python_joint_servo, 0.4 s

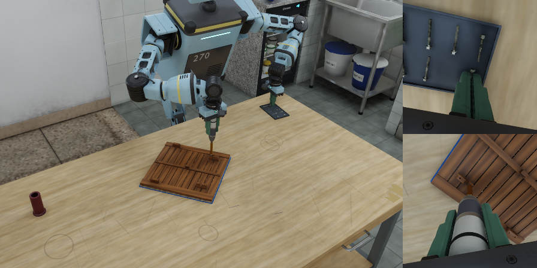R joints 90 47 -72 105 -103 96 54, 484 -244 174, 1 0 -100, 2 -100 0, 31. L joints 79 77 -105 134 -130 65 -31, 257 333 15, 1 0 -100, -99 14 0, 2. Torso joints 455. Base. Camera 1628 -1096 1143, -67 47 -57, 56 83 3
right.servo_j([1.576, 0.828, -1.254, 1.835, -1.798, 1.678, 0.945])
right.gripper.move(0.031)
left.servo_j([1.377, 1.352, -1.824, 2.341, -2.269, 1.128, -0.542])
left.gripper.move(0.002)
torso.move(0.455)
base.move(0.000, 0.000, 0.000)

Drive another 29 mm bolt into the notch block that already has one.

right.servo_j([1.583, 0.828, -1.249, 1.837, -1.791, 1.687, 0.947])
right.gripper.move(0.001)
left.servo_j([1.376, 1.353, -1.825, 2.339, -2.269, 1.125, -0.544])
left.gripper.move(0.000)
